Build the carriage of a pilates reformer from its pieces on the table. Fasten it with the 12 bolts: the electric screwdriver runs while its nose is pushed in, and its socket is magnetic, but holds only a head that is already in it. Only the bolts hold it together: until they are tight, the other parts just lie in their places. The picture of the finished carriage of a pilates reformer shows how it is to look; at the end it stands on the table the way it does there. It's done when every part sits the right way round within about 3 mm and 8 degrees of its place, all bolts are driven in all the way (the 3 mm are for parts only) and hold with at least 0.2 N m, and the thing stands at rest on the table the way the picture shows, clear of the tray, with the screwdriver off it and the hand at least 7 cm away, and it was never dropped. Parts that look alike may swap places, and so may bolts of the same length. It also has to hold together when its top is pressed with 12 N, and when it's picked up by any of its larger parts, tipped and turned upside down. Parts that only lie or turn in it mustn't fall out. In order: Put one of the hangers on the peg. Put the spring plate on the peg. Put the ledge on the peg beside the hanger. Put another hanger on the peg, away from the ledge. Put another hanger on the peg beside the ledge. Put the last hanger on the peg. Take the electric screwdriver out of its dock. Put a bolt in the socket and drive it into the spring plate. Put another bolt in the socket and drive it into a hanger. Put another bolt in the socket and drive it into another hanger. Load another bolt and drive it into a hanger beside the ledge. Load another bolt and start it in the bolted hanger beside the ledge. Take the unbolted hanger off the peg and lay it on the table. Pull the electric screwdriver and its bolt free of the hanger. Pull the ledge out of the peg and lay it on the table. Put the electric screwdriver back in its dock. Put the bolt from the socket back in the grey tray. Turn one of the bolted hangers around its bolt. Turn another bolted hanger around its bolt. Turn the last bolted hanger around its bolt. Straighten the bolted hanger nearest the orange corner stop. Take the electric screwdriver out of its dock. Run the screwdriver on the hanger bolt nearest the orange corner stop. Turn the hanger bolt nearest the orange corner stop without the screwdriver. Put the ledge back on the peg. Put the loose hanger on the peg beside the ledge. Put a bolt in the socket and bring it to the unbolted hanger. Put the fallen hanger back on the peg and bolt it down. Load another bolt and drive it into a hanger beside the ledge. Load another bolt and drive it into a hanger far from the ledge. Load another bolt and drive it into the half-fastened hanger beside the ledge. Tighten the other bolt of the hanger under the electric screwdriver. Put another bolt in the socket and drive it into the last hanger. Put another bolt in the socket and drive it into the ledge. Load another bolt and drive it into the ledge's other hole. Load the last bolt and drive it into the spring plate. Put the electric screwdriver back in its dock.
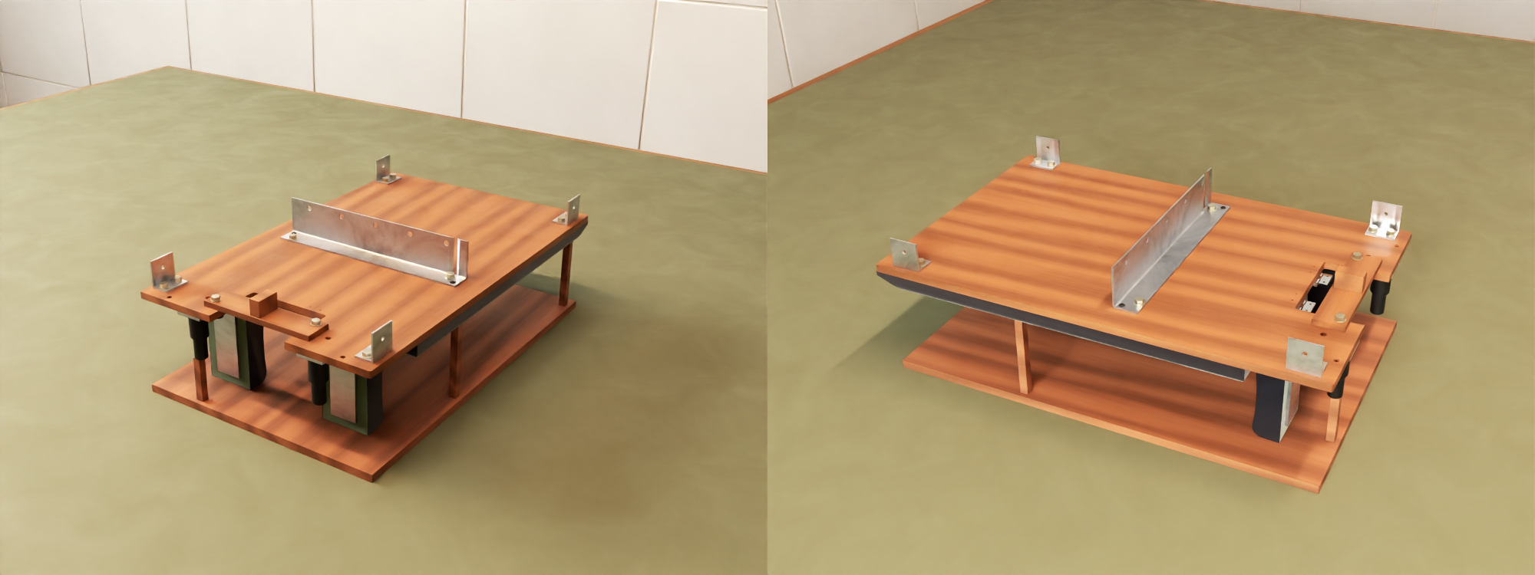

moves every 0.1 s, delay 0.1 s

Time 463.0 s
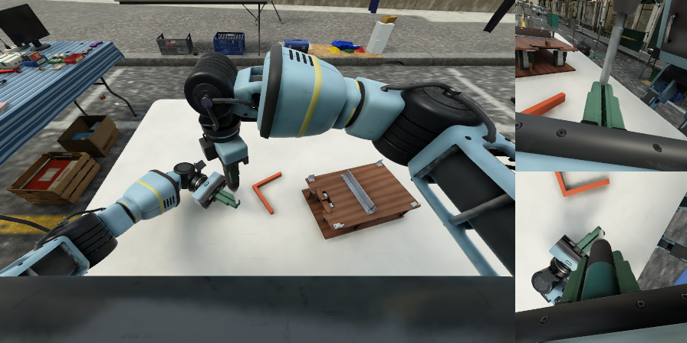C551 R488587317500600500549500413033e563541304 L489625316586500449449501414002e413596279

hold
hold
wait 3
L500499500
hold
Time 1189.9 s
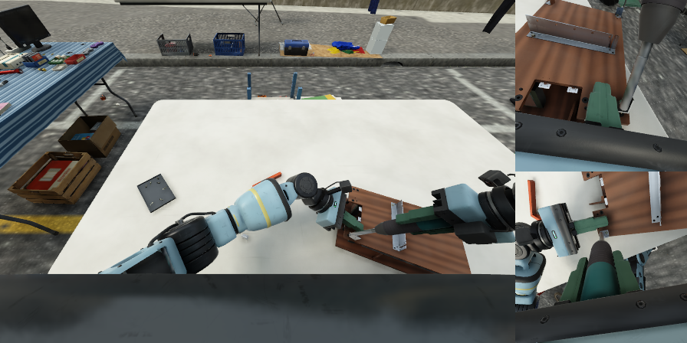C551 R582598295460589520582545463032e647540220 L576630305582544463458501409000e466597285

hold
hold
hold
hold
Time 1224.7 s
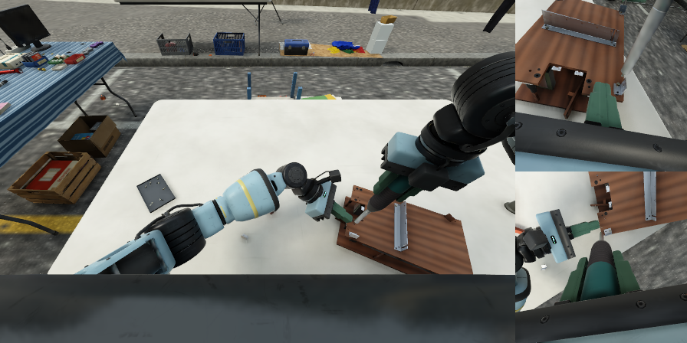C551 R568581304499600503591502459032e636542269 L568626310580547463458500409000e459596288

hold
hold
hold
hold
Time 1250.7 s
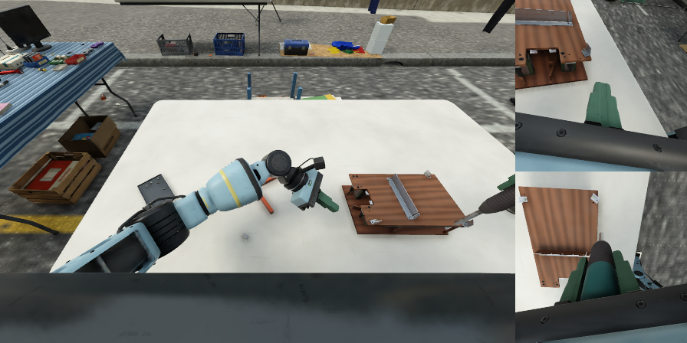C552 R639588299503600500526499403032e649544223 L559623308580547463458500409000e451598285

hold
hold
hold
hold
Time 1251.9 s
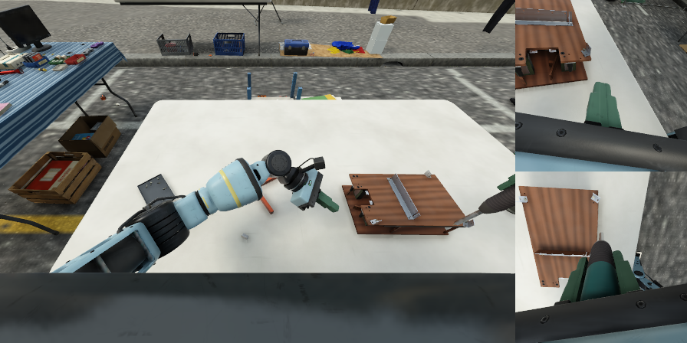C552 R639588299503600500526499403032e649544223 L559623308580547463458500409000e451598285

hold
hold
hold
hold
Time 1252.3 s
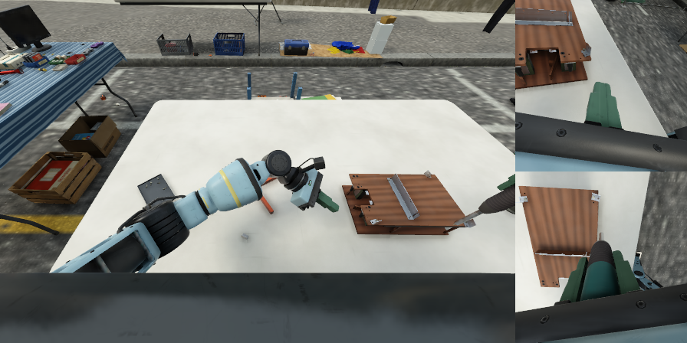C552 R639588299503600500526499403032e649544223 L559623308580547463458500409000e451598285

hold
hold
hold
hold
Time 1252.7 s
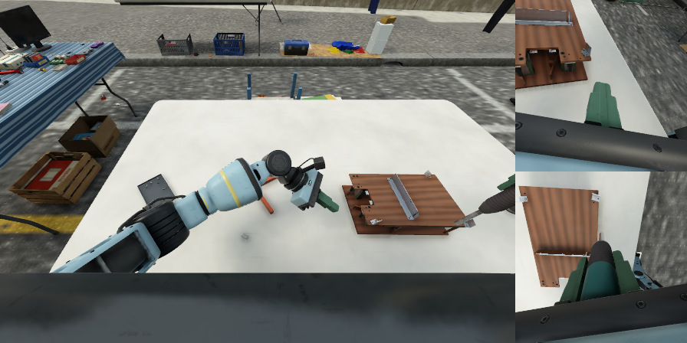C552 R639588299503600500526499403032e649544223 L559623308580547463458500409000e451598285

hold
hold
hold
hold
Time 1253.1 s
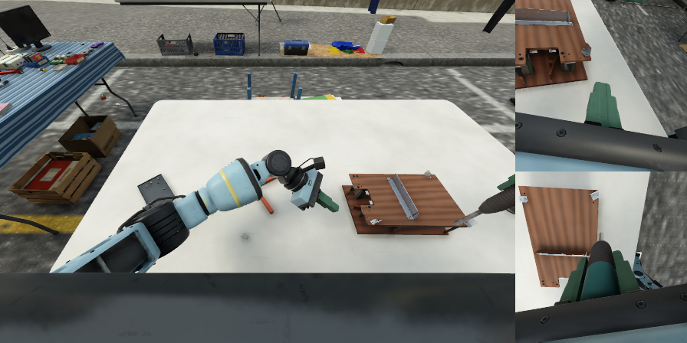C552 R639588299503600500526499403032e649544223 L559623308580547463458500409000e451598285

hold
hold
hold
hold
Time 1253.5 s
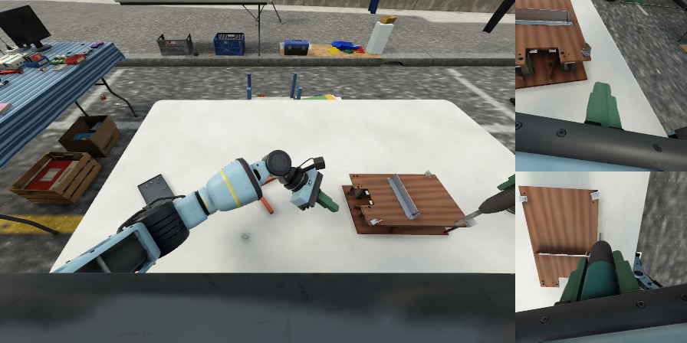C552 R639588299503600500526499403032e649544223 L559623308580547463458500409000e451598285

hold
hold
hold
hold
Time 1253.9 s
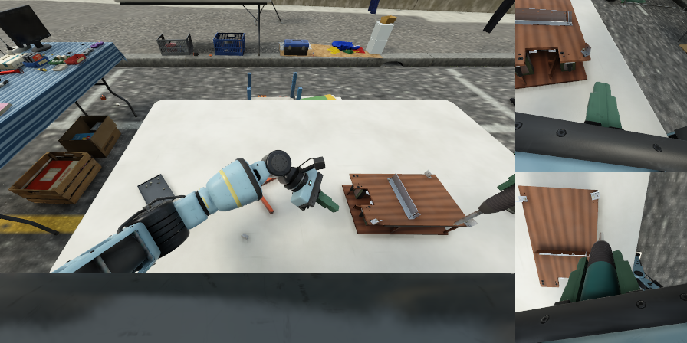C552 R639588299503600500526499403032e649544223 L559623308580547463458500409000e451598285

hold
hold
hold
hold
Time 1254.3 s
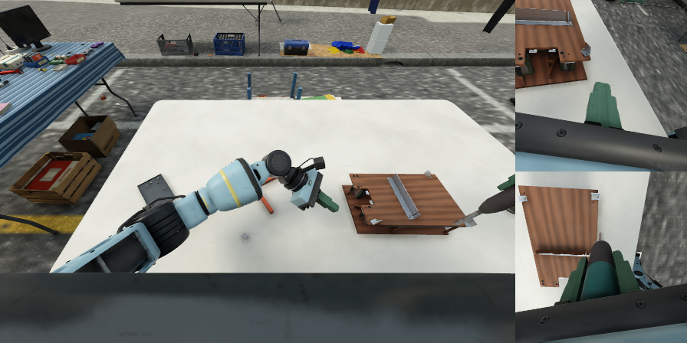C552 R639588299503600500526499403032e649544223 L559623308580547463458500409000e451598285

hold
hold
hold
hold
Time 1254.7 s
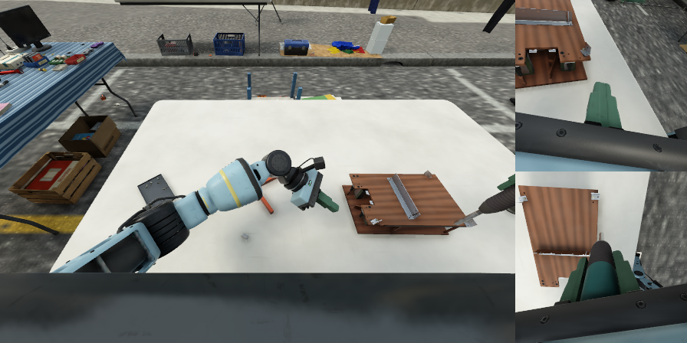C552 R639588299503600500526499403032e649544223 L559623308580547463458500409000e451598285

hold
hold
hold
hold
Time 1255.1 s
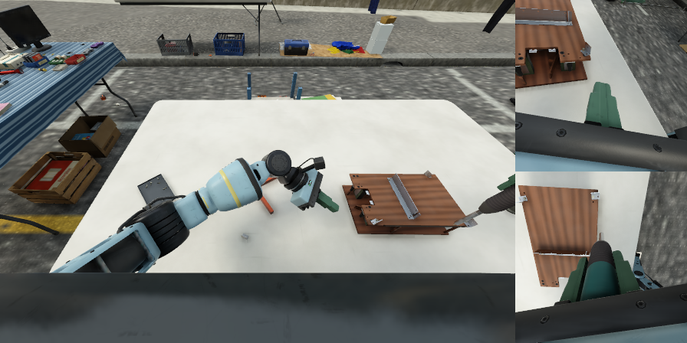C552 R639588299503600500526499403032e649544223 L559623308580547463458500409000e451598285

hold
hold
hold
hold
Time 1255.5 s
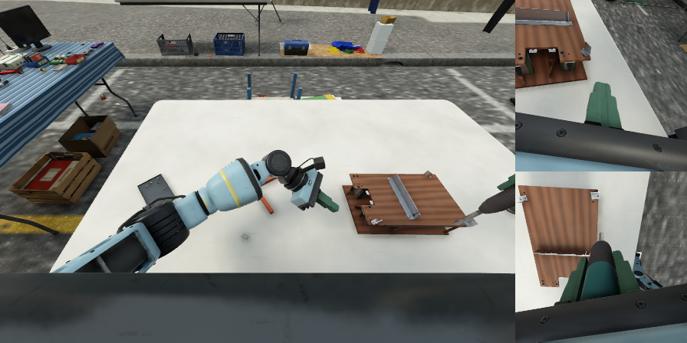C552 R639588299503600500526499403032e649544223 L559623308580547463458500409000e451598285

R499499500
L499500500
R498499500 L498500500 B500498500
R496499499 L496500500 B500496500
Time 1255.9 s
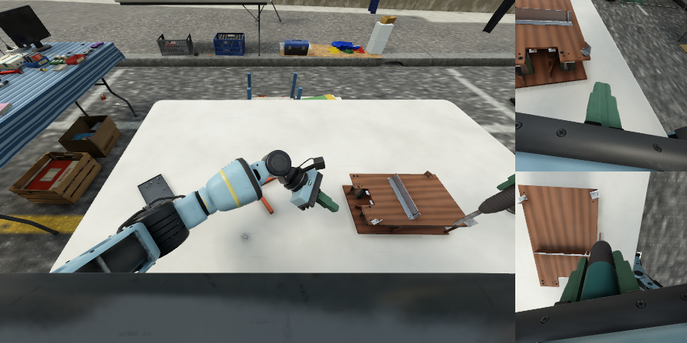C552 R639588299503600500526499403032e649544223 L559623308580547463458500409000e451598285

R495499499 L495500500 B500495500
R495499500 L495500500 B500495500
R493499500 L493500500 B500494500
R491499500 L491500500 B500492500
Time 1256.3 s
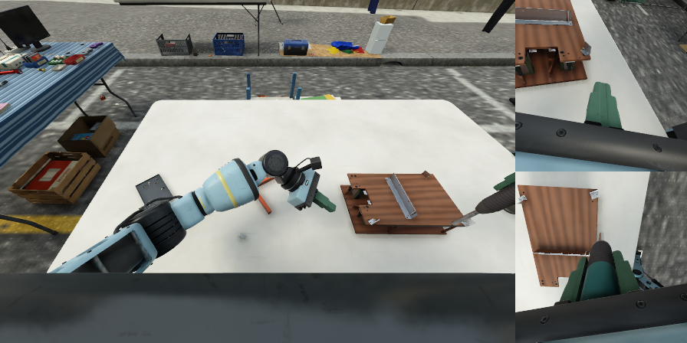C552 R634586301503600500526499403032e647542226 L553621311581547463459500409000e446597288

R491499500 L491500500 B500490500
R491499500 L491500500 B500490500
R489499500 L490500500 B500489500
R487499500 L487500500 B500488500
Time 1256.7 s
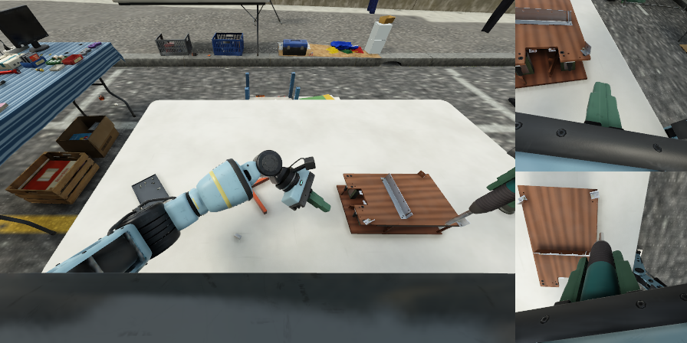C551 R633582301503600500526499403032e650538227 L553617310581547463459500409000e445594287

R487499500 L486500500 B500487500
R487499500 L487500499 B500486500
R485499500 L486500500 B500486500
R484499500 L485500500 B500485500
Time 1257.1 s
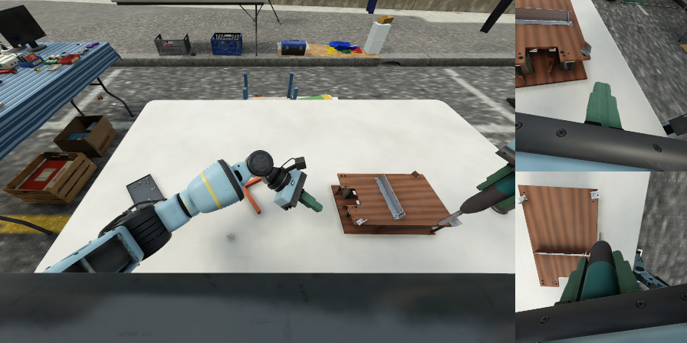C552 R626587301503600500526499404032e649544229 L546622311581547464459500409000e439600286

R484499499 L484500500 B500484500
R485499499 L484500499 B500484500
R484499500 L484500500 B500484500
R483498501 L483500500 B500483500
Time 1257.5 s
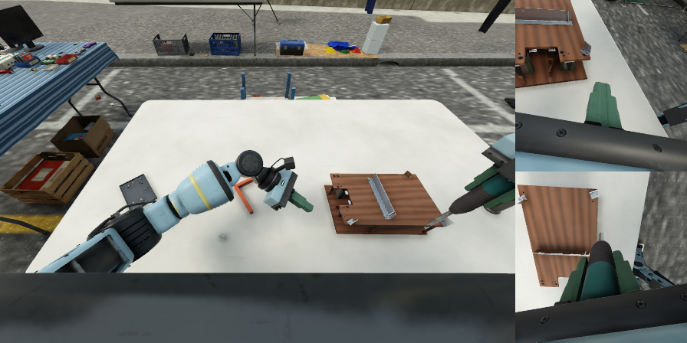C551 R613585302503600500527499404032e643541233 L533619311581547465460500408000e427598284

R482498500 L483499500e484501500 B500483500
R483499500 L483500500 B500483500
R483499500 L483500500 B500483500
R483498500 L483499500 B500483500
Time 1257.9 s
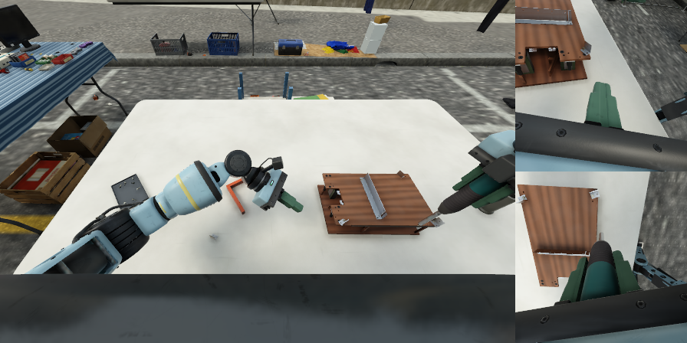C551 R610583299503600501526500403032e646540233 L530617309580547463458500409000e425597283

R483499500 L483501499 B500483500
R483499500 L484500500 B500483500
R484499500 L483500500 B500483500
R484499500 L484500500 B500484500
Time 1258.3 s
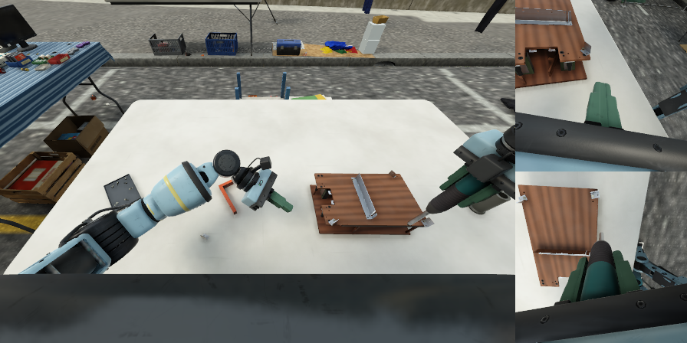C553 R605586300503600500527500404032e648544239 L524621309581547464460500409000e420600280

R485499500 L485500500 B500485500
R485499500e498497510 L485500500 B500485500
R486499500 L485500500 B500486500
R487498500 L487500500 B500487500
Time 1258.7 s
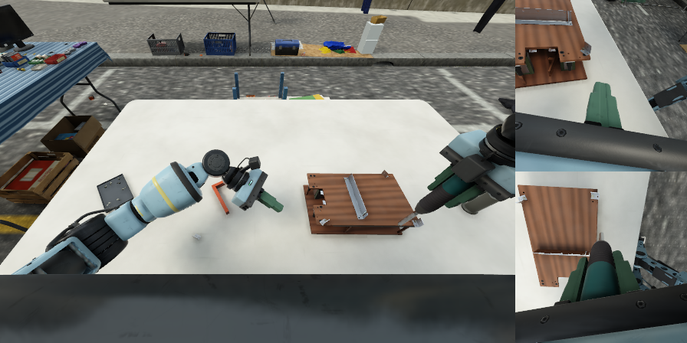C552 R602582300503600501528500404032e651539244 L521616309581547465460500408000e419596277

R487499499 L488499500 B500488500
R488499499 L488500499 B500489500
R489499500 L489500500 B500489500
R490499500 L491500500 B500490500
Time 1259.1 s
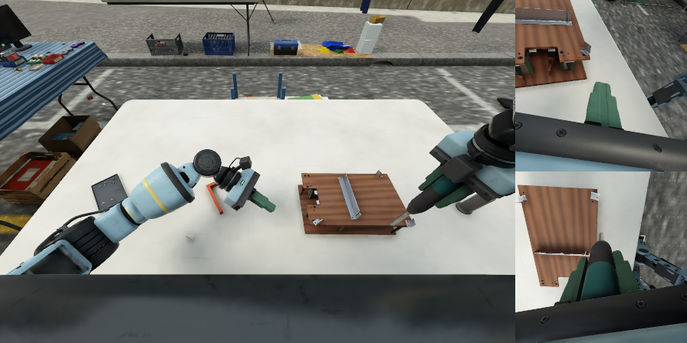C552 R592584301503600501527500404032e645542248 L512619311581547464459500409000e411598279

R492499500 L492500500 B500491500
R493499500 L493500500 B500493500
R493499500 L494500500 B500494500
R494499500 L495500500 B500495500
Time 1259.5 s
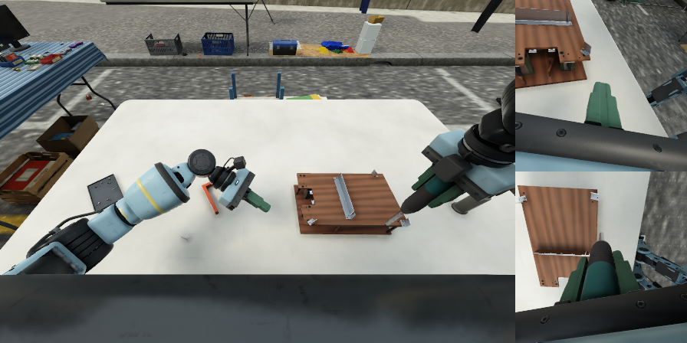C552 R585585297503600501526500403032e640542246 L505619307581547464459500409000e405598274

R496499500 L496500500 B500496500
hold
L498500499
R499498500
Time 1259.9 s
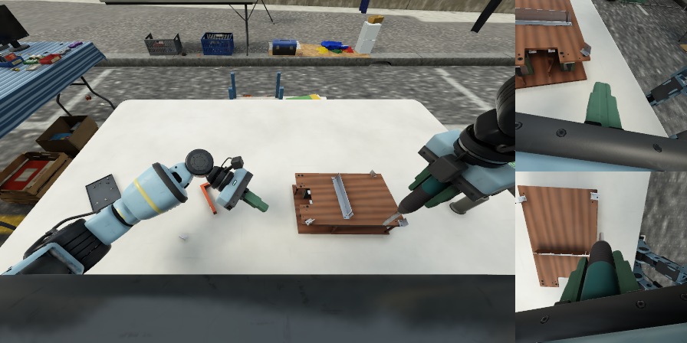C552 R584585297503600501526500403032e639542247 L504619307580547463458500409000e403598274

L499500500
hold
R500499500
hold
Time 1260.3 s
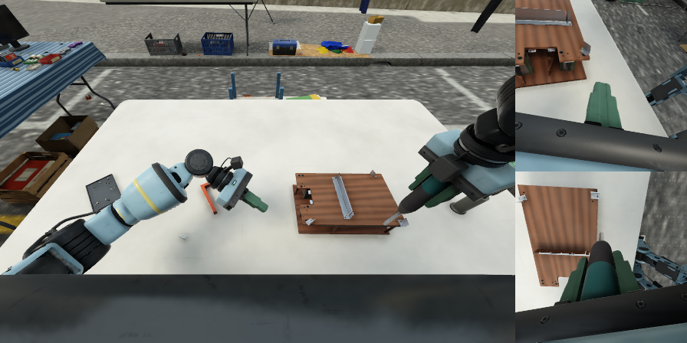C552 R584585297503600501526500403032e639542247 L504619307581547463458500409000e403598274

hold
hold
hold
hold
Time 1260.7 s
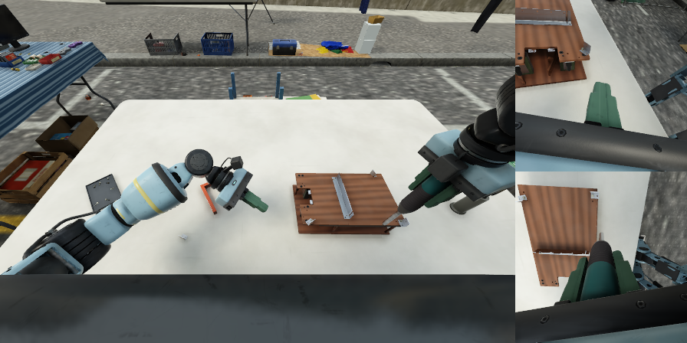C552 R584585297503600501526500403032e639542247 L504619307581547463459500409000e403598274

hold
hold
hold
hold
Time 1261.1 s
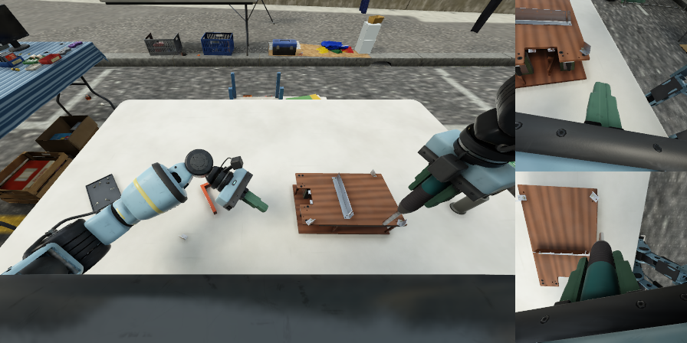C552 R584585297503600501526500403032e639542247 L504619307581547463459500409000e403598274

hold
hold
hold
hold
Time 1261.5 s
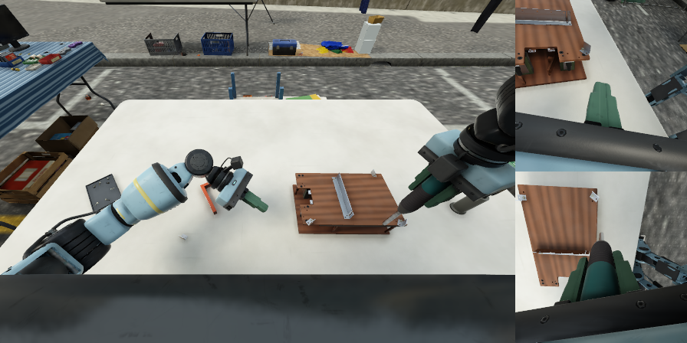C552 R584585297503600501526500403032e639542247 L504619307581547463459500409000e403598274

hold
hold
hold
hold
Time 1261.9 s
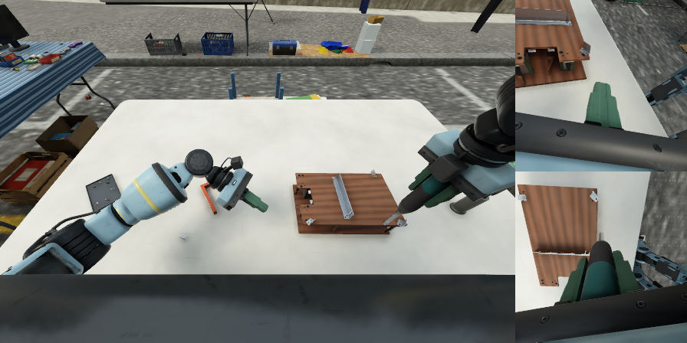C552 R584585297503600501526500403032e639542247 L504619307581547463459500409000e403598274

hold
hold
hold
hold
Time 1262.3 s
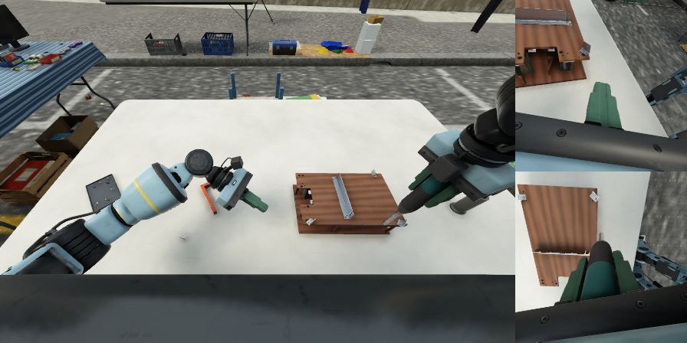C552 R584585297503600501526500403032e639542247 L504619307581547463459500409000e403598274

hold
hold
hold
hold
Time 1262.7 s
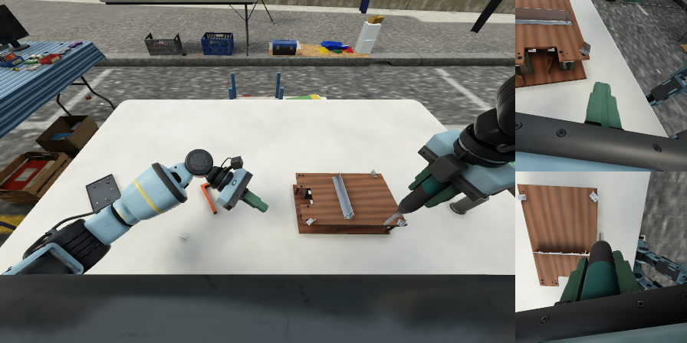C552 R584585297503600501526500403032e639542247 L504619307581547463459500409000e403598274

hold
hold
hold
hold
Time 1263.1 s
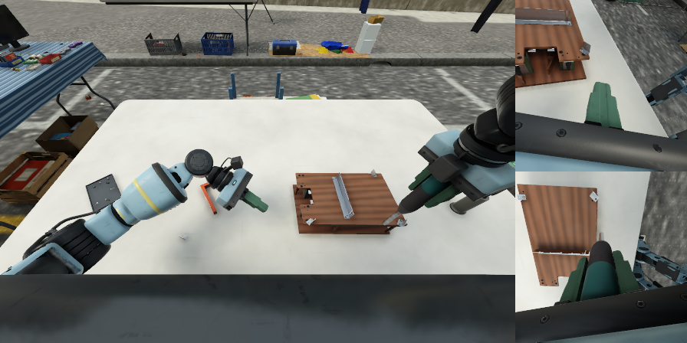C552 R584585297503600501526500403032e639542247 L504619307581547463459500409000e403598274

hold
hold
hold
hold
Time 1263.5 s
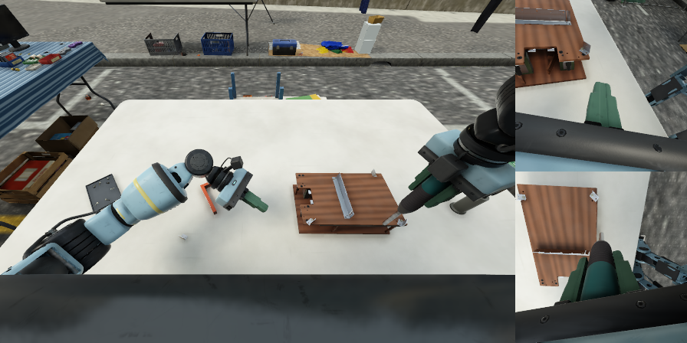C552 R584585297503600501526500403032e639542247 L504619307581547463459500409000e403598274

hold
hold
hold
hold
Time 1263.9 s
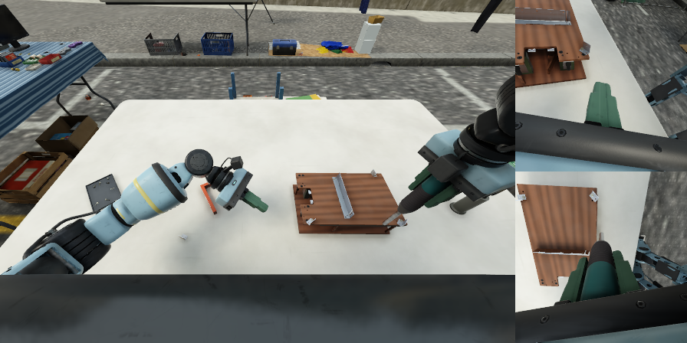C552 R584585297503600501526500403032e639542247 L504619307581547463459500409000e403598274

hold
hold
hold
hold
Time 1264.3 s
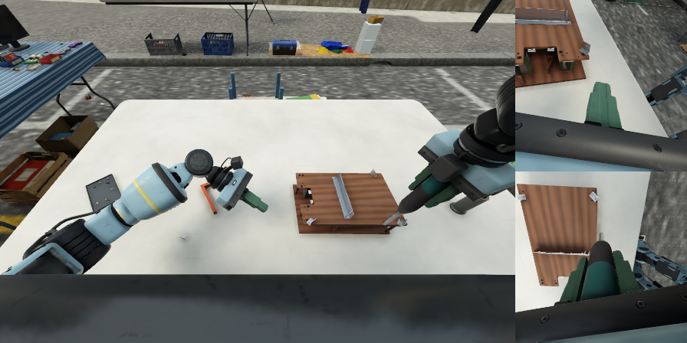C552 R584585297503600501526500403032e639542247 L504619307581547463459500409000e403598274

hold
hold
hold
hold
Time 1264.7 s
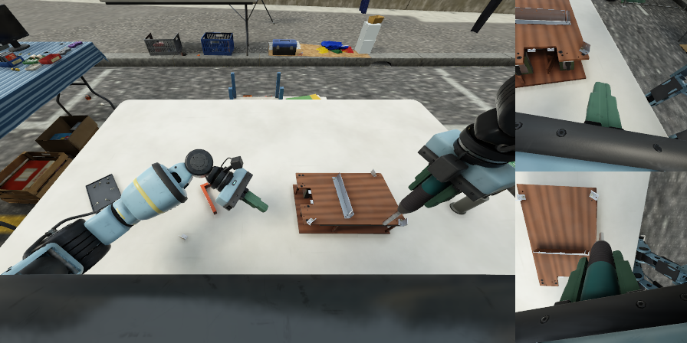C552 R584585297503600501526500403032e639542247 L504619307581547463459500409000e403598274

hold
hold
hold
hold
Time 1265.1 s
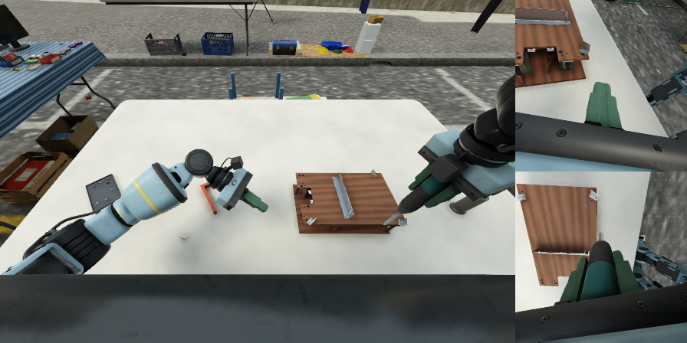C552 R584585297503600501526500403032e639542247 L504619307581547463459500409000e403598274

hold
hold
hold
hold
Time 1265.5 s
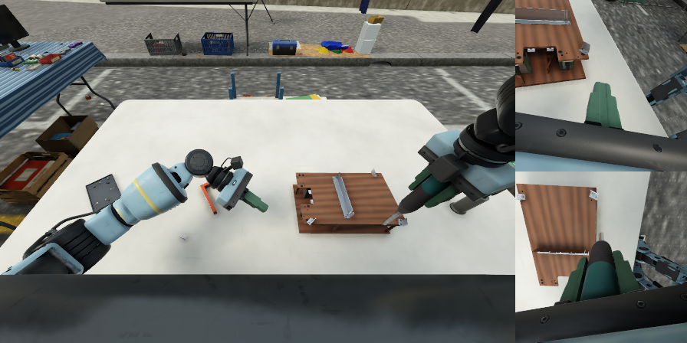C552 R584585297503600501526500403032e639542247 L504619307581547463459500409000e403598274

hold
hold
hold
hold
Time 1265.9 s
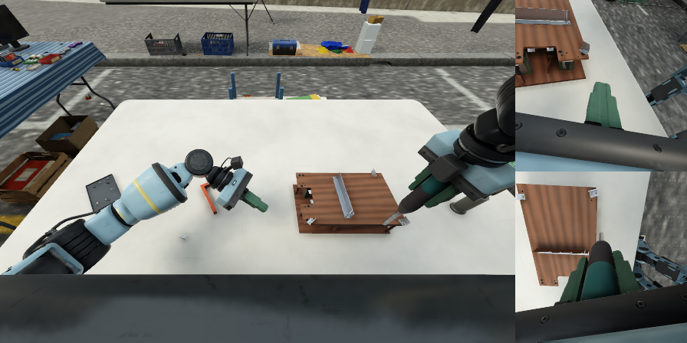C552 R584585297503600501526500403032e639542247 L504619307581547463459500409000e403598274

hold
hold
hold
hold
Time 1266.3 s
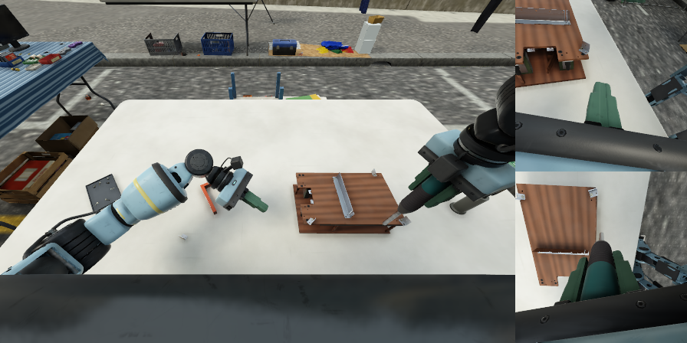C552 R584585297503600501526500403032e639542247 L504619307581547463459500409000e403598274

hold
hold
hold
hold
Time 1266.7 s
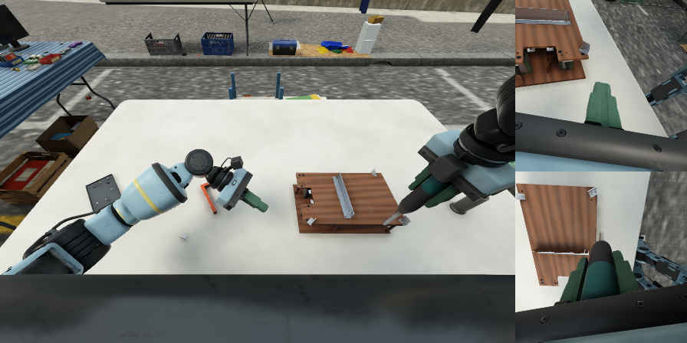C552 R584585297503600501526500403032e639542247 L504619307581547463459500409000e403598274

hold
hold
hold
hold
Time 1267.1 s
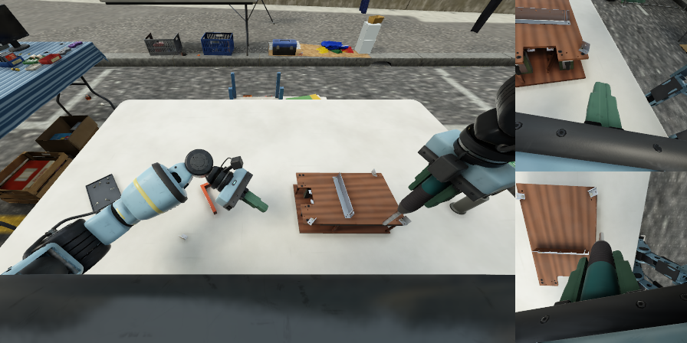C552 R584585297503600501526500403032e639542247 L504619307581547463459500409000e403598274

hold
hold
hold
hold
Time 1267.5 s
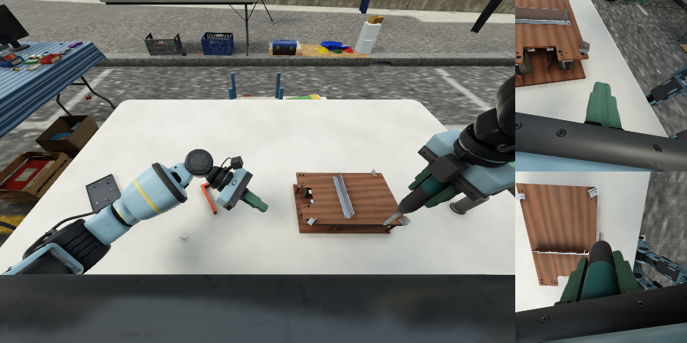C552 R584585297503600501526500403032e639542247 L504619307581547463459500409000e403598274

hold
hold
hold
hold
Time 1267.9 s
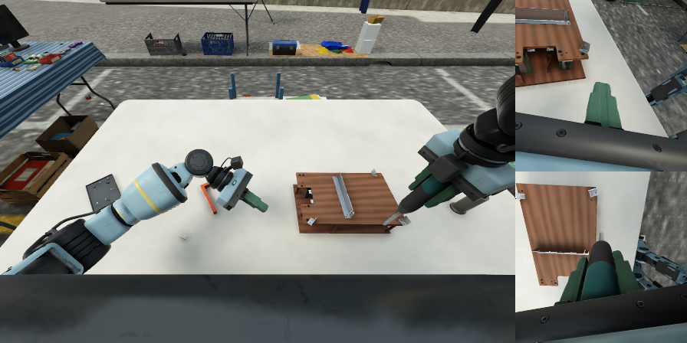C552 R584585297503600501526500403032e639542247 L504619307581547463459500409000e403598274

hold
hold
hold
hold
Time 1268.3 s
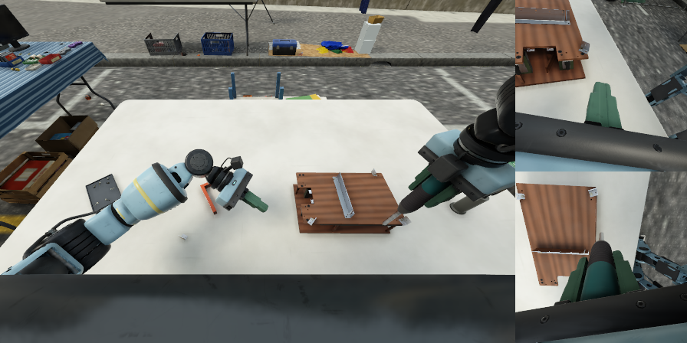C552 R584585297503600501526500403032e639542247 L504619307581547463459500409000e403598274

hold
hold
hold
hold
